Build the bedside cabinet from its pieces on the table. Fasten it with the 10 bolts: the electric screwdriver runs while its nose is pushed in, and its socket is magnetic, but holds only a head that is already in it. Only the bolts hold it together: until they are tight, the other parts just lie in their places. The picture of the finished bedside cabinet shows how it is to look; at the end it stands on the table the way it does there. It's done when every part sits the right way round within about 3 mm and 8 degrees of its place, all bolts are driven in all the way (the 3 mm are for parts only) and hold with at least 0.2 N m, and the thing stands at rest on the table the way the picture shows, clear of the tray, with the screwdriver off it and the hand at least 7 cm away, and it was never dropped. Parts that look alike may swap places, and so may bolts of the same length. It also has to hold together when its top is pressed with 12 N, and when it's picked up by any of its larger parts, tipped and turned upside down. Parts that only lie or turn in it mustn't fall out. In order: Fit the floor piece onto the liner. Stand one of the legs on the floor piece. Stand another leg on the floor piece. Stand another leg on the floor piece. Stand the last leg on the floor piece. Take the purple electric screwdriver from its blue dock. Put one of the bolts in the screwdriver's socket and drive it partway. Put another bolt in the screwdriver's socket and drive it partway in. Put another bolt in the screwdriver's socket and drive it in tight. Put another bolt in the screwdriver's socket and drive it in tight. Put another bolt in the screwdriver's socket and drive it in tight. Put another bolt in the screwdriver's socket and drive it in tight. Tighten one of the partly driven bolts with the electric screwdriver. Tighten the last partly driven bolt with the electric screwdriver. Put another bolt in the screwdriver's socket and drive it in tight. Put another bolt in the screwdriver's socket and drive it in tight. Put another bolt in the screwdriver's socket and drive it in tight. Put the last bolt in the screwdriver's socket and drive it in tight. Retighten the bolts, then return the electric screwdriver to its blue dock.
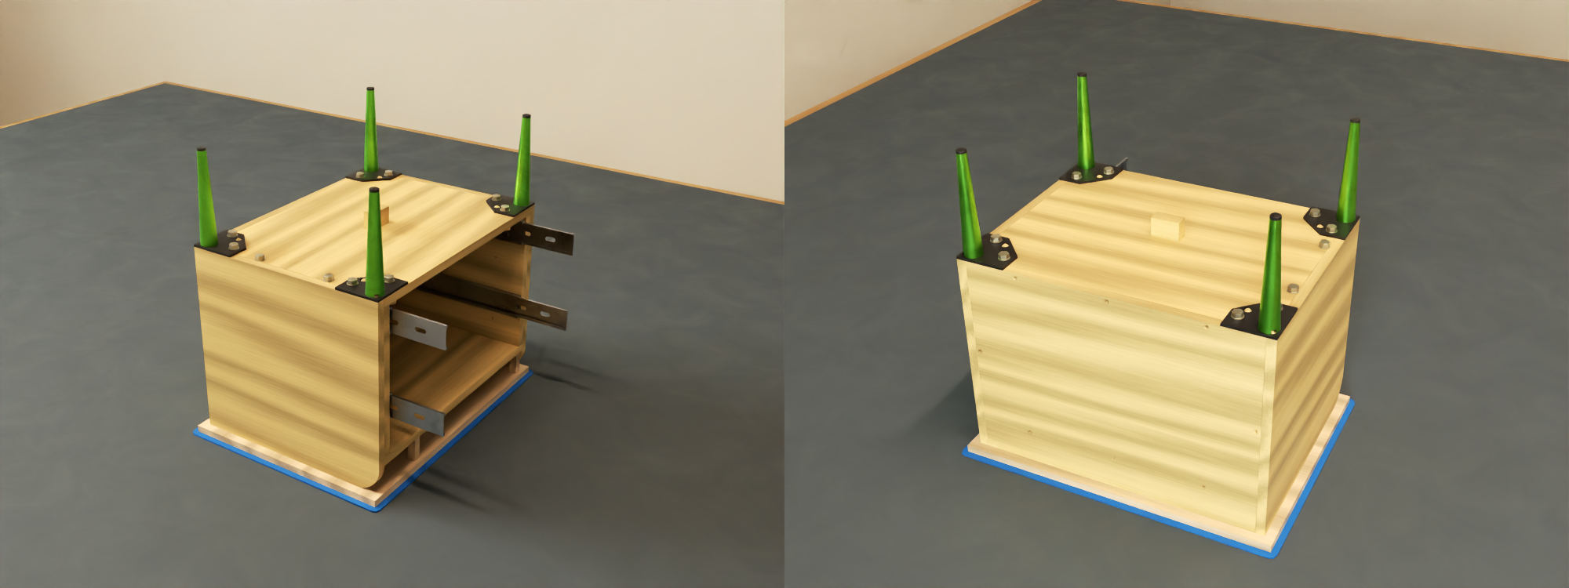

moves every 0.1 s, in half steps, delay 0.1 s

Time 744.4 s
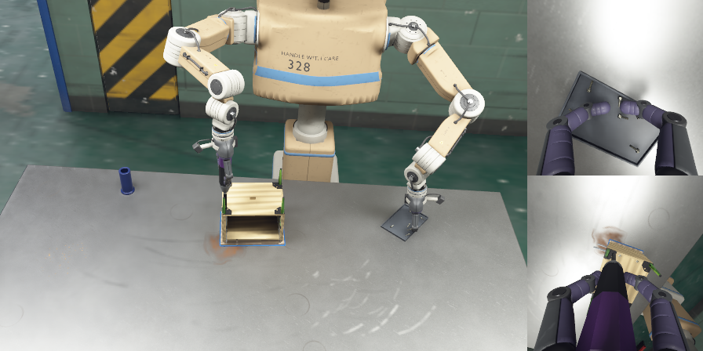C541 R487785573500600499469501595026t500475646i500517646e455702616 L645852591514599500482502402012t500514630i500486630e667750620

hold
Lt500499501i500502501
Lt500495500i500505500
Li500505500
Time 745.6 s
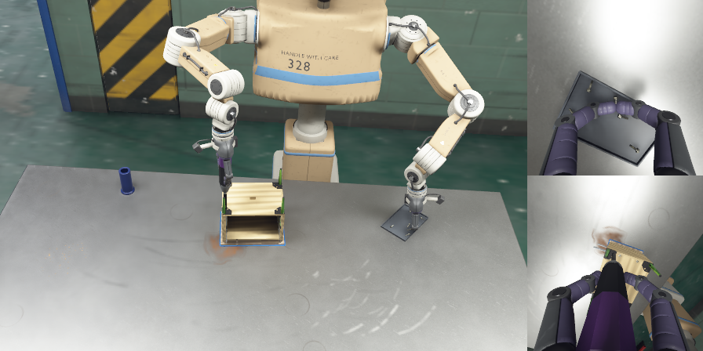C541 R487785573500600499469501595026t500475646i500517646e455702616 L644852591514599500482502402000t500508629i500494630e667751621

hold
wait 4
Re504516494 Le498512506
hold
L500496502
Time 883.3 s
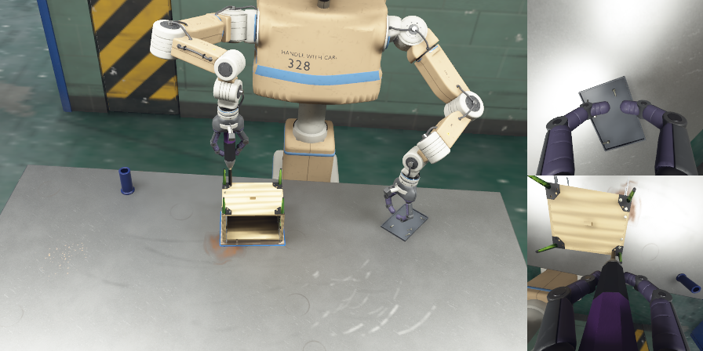C541 R487784601499600504401500488026t500475645i500517646e444701623 L621839589490599491449503586013t500515630i500485631e669758629

hold
hold
hold
hold
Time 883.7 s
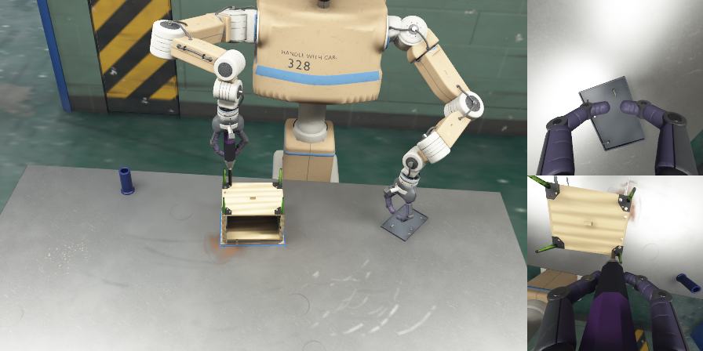C541 R487784601499600504401500488026t500475645i500517646e444701623 L621839589490599491449503586013t500515630i500485631e669758629

R498504502
L500498502
R500504504 L500512502500488500500
L500530502500474500500
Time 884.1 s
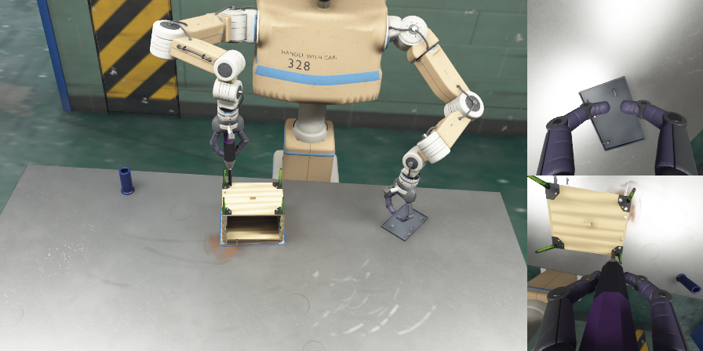C541 R487784601499600504401500488026t500475645i500517646e444701623 L621839589490599491449503586013t500515630i500485631e669758629

L500540502500468502500
R498504504 L500542502500470500500
L500538502500478500500
L500528502498490500500
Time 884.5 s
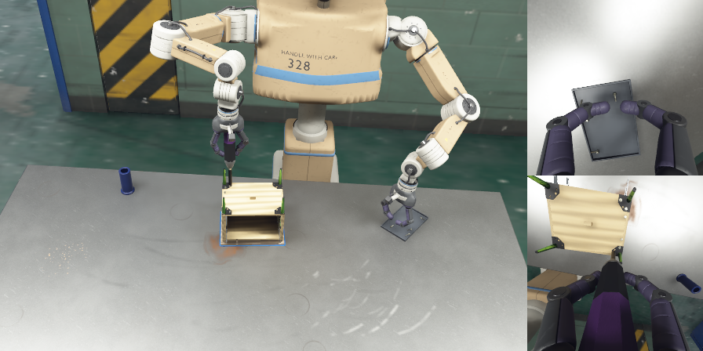C541 R487784601499600504401500488026t500475645i500517646e444701623 L622847588492599490433502574013t500515630i500485631e668762631

L500514500498496500500
L500504502
hold
R498504504
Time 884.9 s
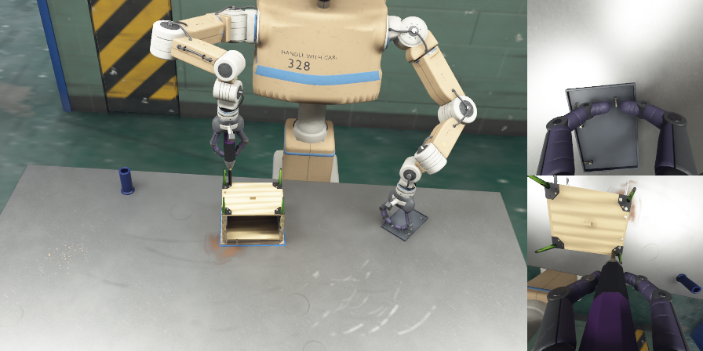C541 R487785601499600504401500488026t500475645i500517646e444701623 L622851588492599489430502571013t500515630i500485631e667764632

L500496502
hold
R498504504500502502500t500527489
L498498502
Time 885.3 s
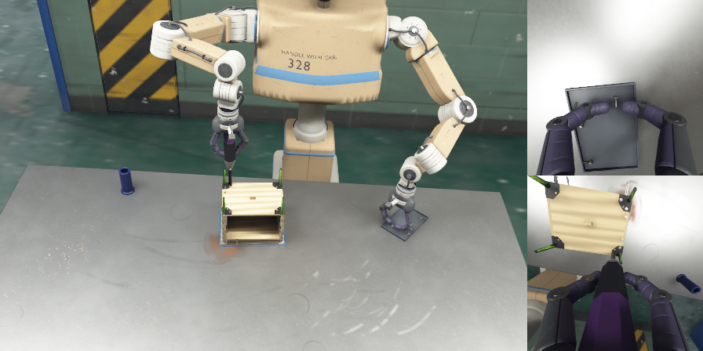C541 R487785601499600504401500487026t500474645i500517645e444701623 L622851588492599489430503571013t500515630i500485631e667764632

hold
L500500504
R498504504 L500500502
L500500502
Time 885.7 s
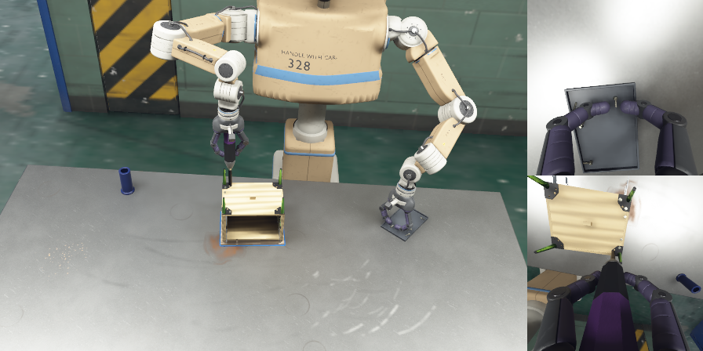C541 R487785601499600503401499488026t500474645i500517646e445701623 L622851588492599489430503571013t500515630i500485631e667764632

Lt500494500i500505500
hold
Lt500495500i500505500
L498500502t500497500i500505500
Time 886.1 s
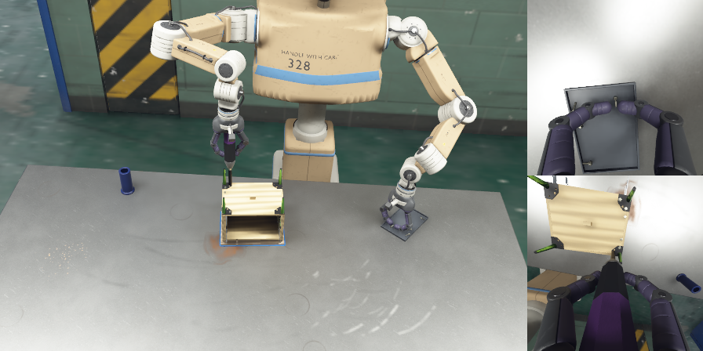C541 R487785601499600503401499488026t500475645i500517646e445701623 L622852588492599489430502571005t500510630i500489630e667764632

Lt500497500i500505500
Lt500497500i500504500
Lt500501500i500501500
L500498502t500500499i500503498
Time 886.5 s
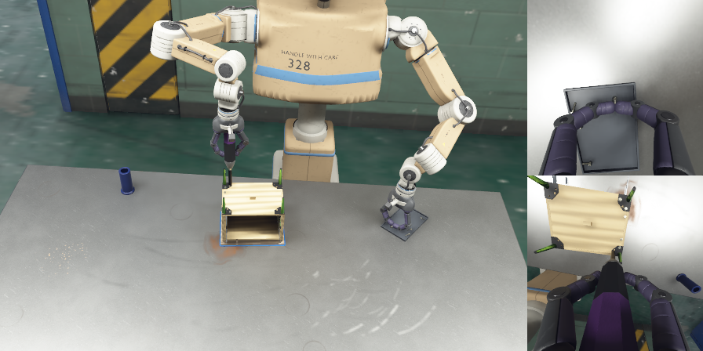C541 R487785601499600503401499488026t500474645i500517646e445701622 L622852588492599489430503571000t500507630i500493630e667764632

Lt500499498i500504497
Lt500498499i500504498
R498504504 L498498502
hold
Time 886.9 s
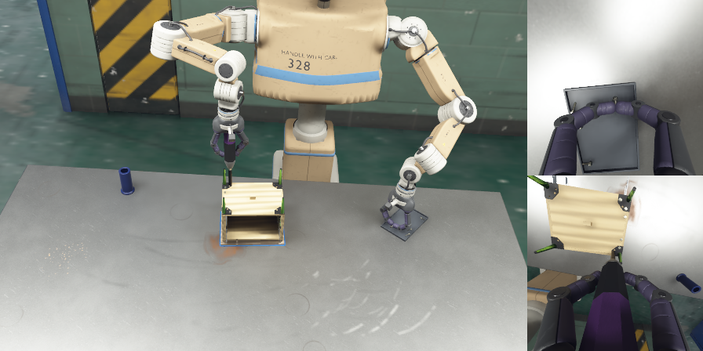C541 R487785601499600504401499488026t500475645i500517646e445701622 L622852588492599489430502571000t500508629i500494630e667764632

hold
hold
L500500502
hold
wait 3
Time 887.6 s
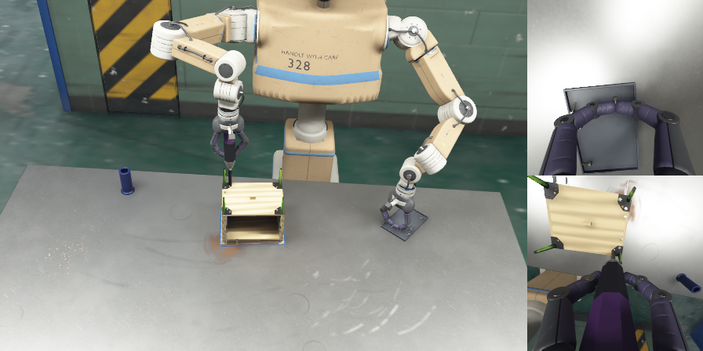C541 R487785601499600503401499488026t500474645i500517645e445701622 L622852588492599489430503571000t500507629i500494630e667764632

Le479546531
hold
L500500506500500500500
R498498504 L500492502
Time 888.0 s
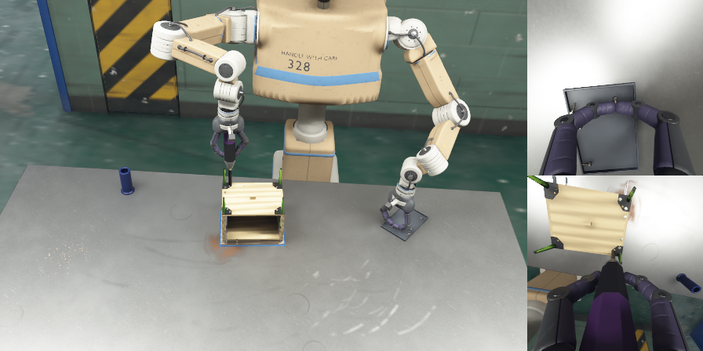C541 R487785601499600503401499488026t500474645i500517645e445701623 L622852588492599489430502571000t500507629i500494630e664770636

R498490502e504490500 L500482502
R498482502 L500470500
R498476504e506474504 L500460502
R500460504i500462477e506460510 L500458502
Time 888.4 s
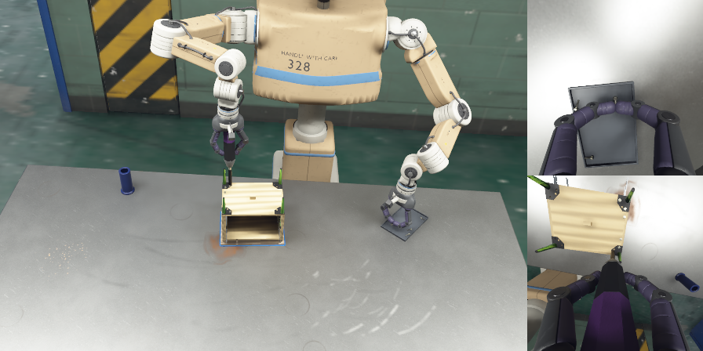C541 R487783601499600504401499488026t500474645i500517646e445700623 L622848588492599489430503571000t500508629i500494630e665769636

R502448504e509450514 L502464504e509478482
R502448504e509452516 L502478504
R500454504e511456516
R500470504
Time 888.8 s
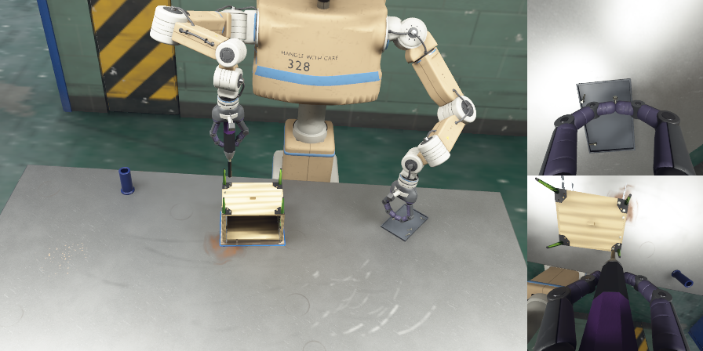C541 R487774601499600503401499488026t500474645i500517646e446691626 L622842588492599488430503571000t500508629i500494630e667766634

R500484502
hold
hold
hold
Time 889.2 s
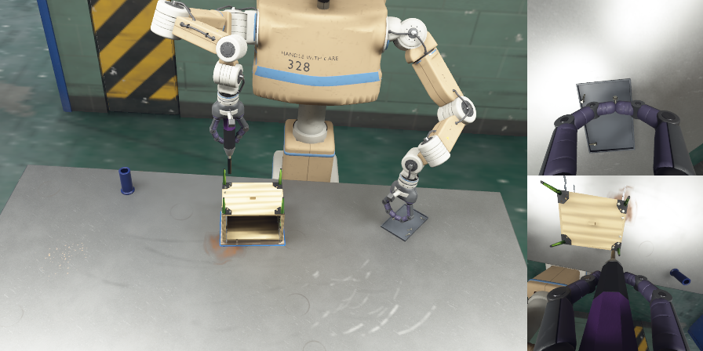C541 R487772601499600504401499488026t500474645i500517646e447688627 L622842588492599489430503571000t500508629i500494630e667766634

hold
L500496502
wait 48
R500496502500506500500e504494500
R496498494500526498500e508482504
R491500486500548498500e510478506
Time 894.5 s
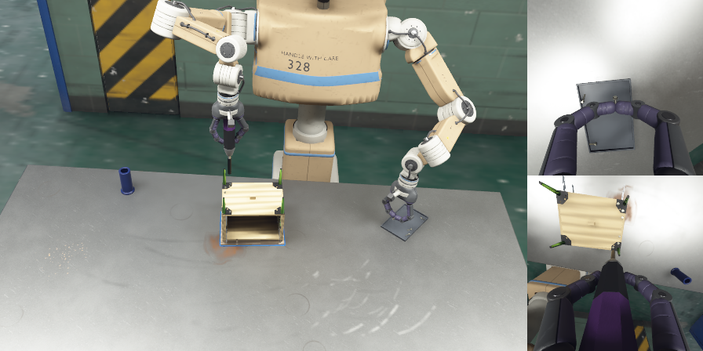C541 R487772601499600504400499491026t500474645i500517646e447687627 L622842588492599489430503571000t500508629i500494630e667766634

R489500480500560500500
R489502478500566500500
R491502478500564500500
R489502478498566500500
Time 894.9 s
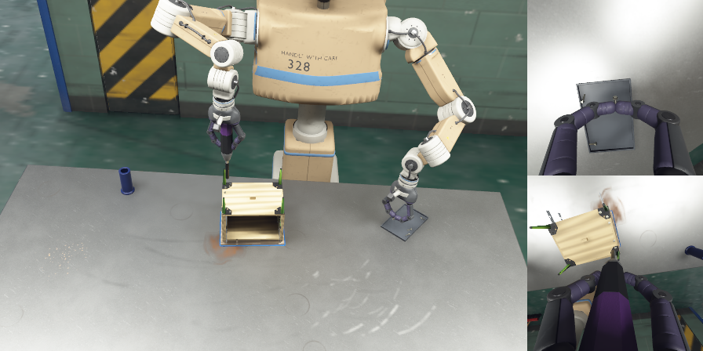C541 R486774596501600505406499533026t500474645i500517646e447686628 L622842588492599489430503571000t500508629i500494630e667766634

R489502482498562500500e498510496
R491502486500552500500
R496498492500530500500
hold
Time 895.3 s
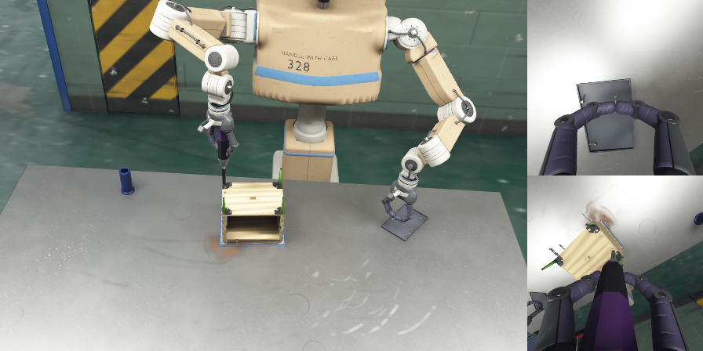C541 R484775591503600504426499567026t500474645i500517646e446688627 L622842588492599489430503571000t500508629i500494630e667766634

L500498502
hold
hold
hold
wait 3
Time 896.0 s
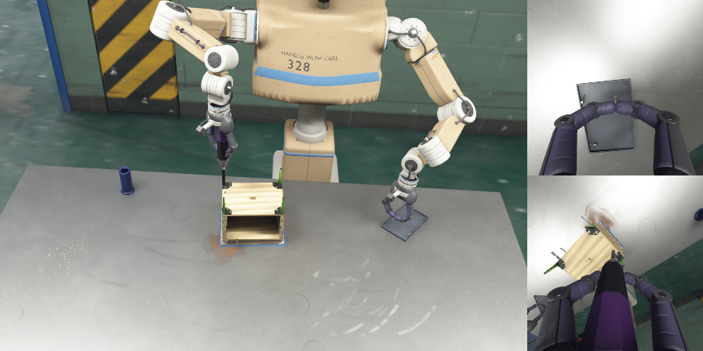C541 R484775591503600503427499568026t500474645i500517646e446688627 L622842588492599489430503571000t500508629i500494630e667766634

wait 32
R500504504
R502520504
R504528502
R504526502
R502516504
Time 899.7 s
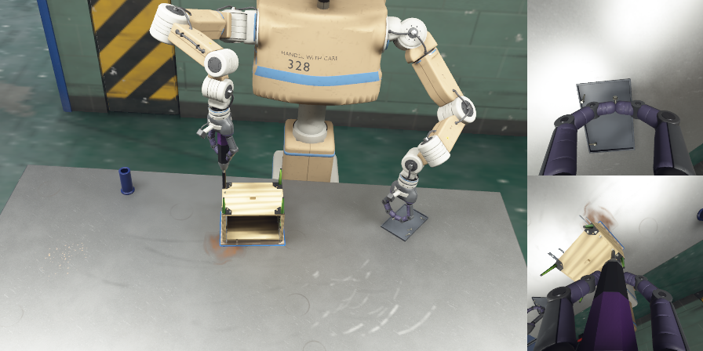C541 R485779591503600504427499568026t500474645i500517646e446691626 L622842588492599489430503571000t500508629i500494630e667766634

R500506504
hold
hold
hold
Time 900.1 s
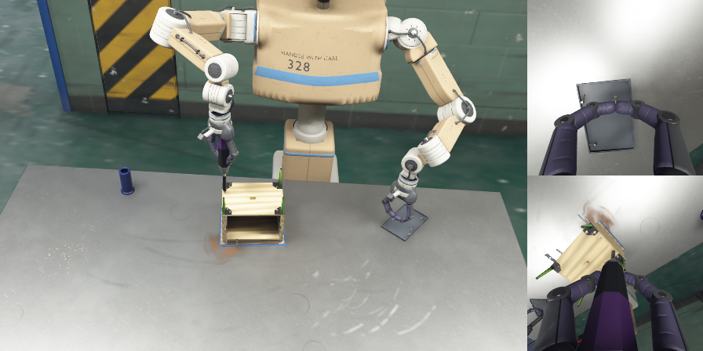C541 R485782591503600504427499568026t500474645i500517646e446692625 L622842588492599489430503571000t500508629i500494630e667766634

Re498510496
hold
hold
hold
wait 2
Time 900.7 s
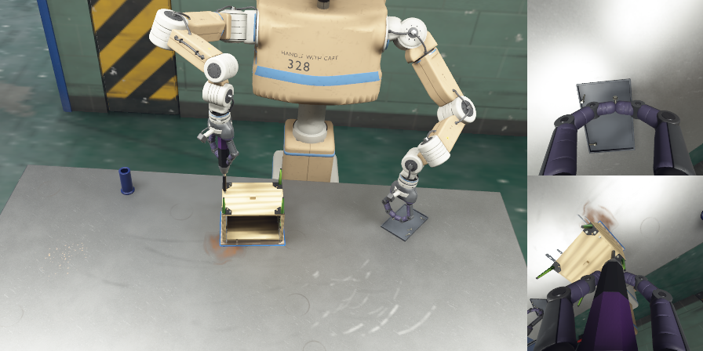C541 R485782591503600503427500568026t500474645i500517646e446694625 L622842588492599489430503571000t500508629i500494630e667765634

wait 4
R500496502 Li500504497
R500500500
R502502500
R500502502
R500502504
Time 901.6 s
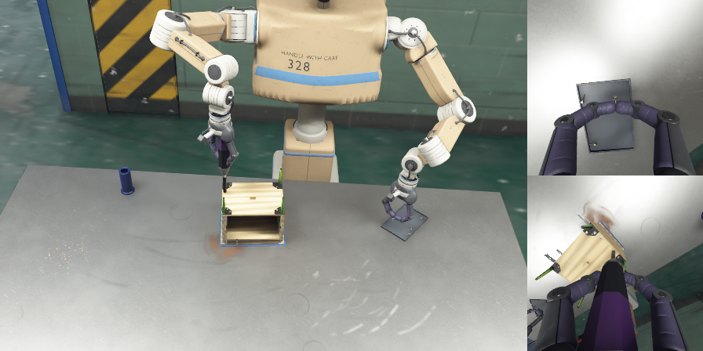C541 R485783591503600504427499568026t500474645i500517646e446694624 L622842588492599489430503571000t500508629i500494630e667765634

R500502504
R500502504i500463478
R500506502
R500508502
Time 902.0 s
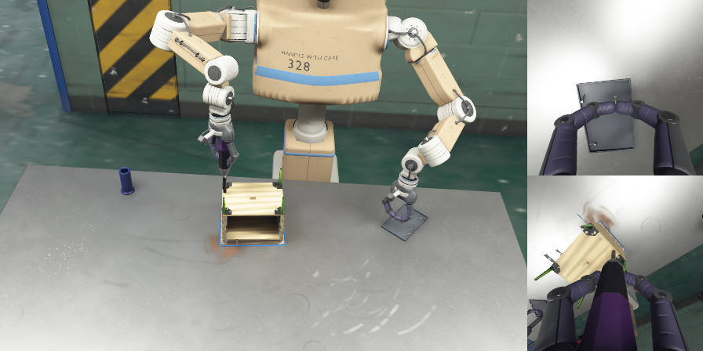C541 R485783591503600503427500568026t500475645i500517646e446695624 L622842588492599489430503571000t500508629i500494630e667765634

R502510502
R500510504
R498506504
hold
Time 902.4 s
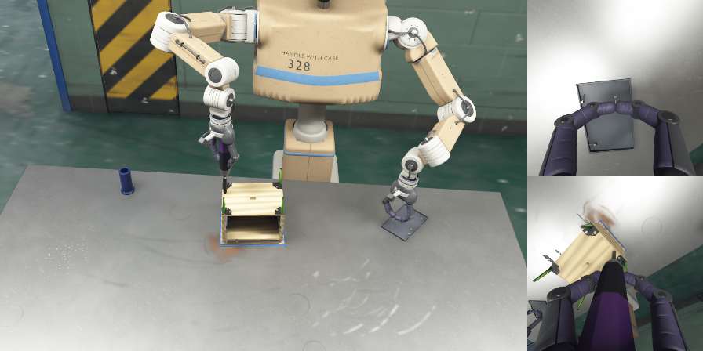C541 R485785591503600503427500568026t500474645i500517645e446695623 L622842588492599489430503571000t500508629i500494630e667765634

hold
hold
hold
hold
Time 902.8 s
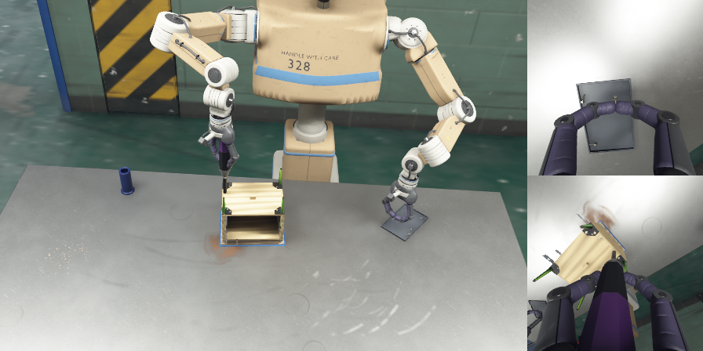C541 R485785591503600503427500568026t500474645i500517645e446695624 L622842588492599489430503571000t500508629i500494630e667765634

R496504504
hold
R498502502
hold
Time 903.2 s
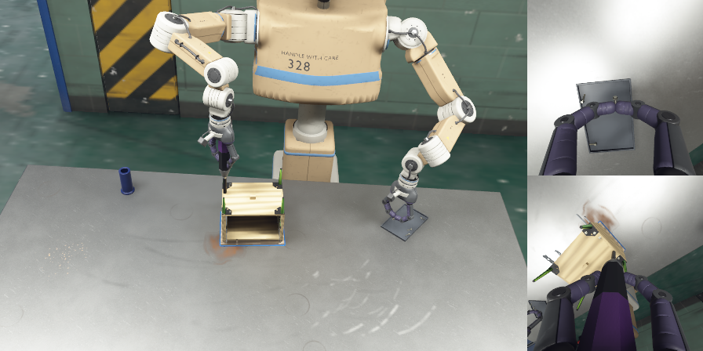C541 R485785591503600503427500568026t500474645i500517645e446696624 L622842588492599489430503571000t500508629i500494630e667765634

R500502504
hold
R498502504
hold
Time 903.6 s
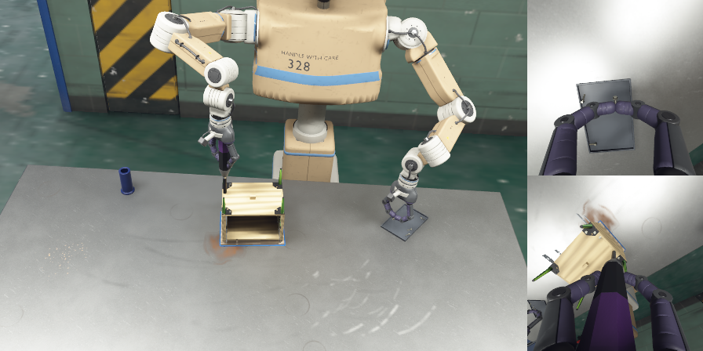C541 R485785591503600503426500568026t500474645i500517645e446695624 L622842588492599489430503571000t500508629i500494630e667765634

hold
R500502504500502500500
hold
R498504504
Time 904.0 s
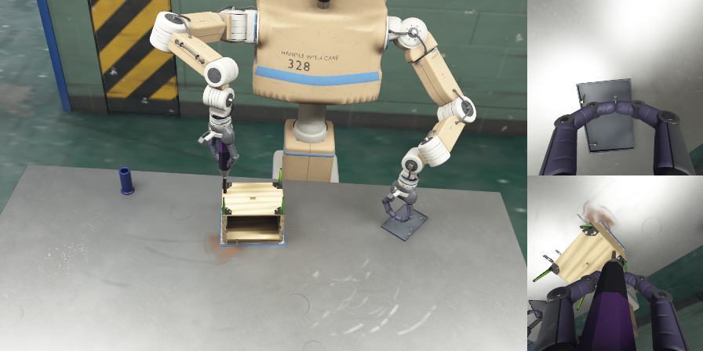C541 R485785591503600503427500569026t500474645i500517645e446695624 L622842588492599489430503571000t500508629i500494630e667765634

hold
hold
R498502502
hold
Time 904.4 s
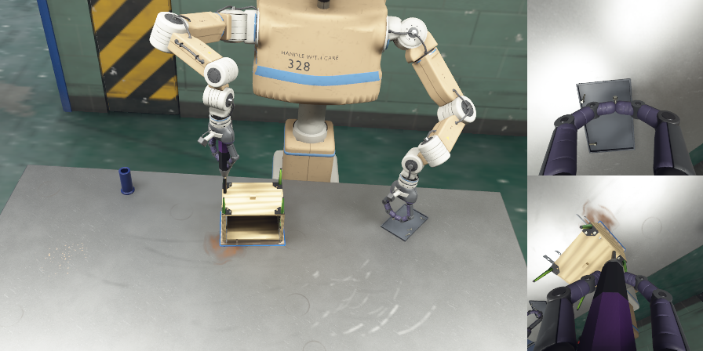C541 R485785591503600503427500569026t500474645i500517645e446696624 L622842588492599489430503571000t500508629i500494630e667765634

R500502504
R498502504
hold
R496496504
